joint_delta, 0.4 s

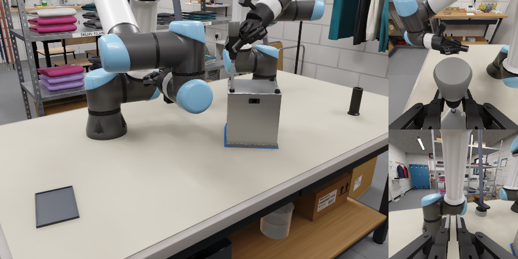R joints -15 23 93 30 90 0, 371 -365 272, -97 25 -6, 25 97 0, 10. L joints 28 6 109 149 44 -47, 420 -123 342, 0 -82 -57, -100 0 0, 29. Camera 1220 -866 521, -74 54 -39, 59 81 0

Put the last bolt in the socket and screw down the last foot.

R500500500500500502500 L496500500497496497490
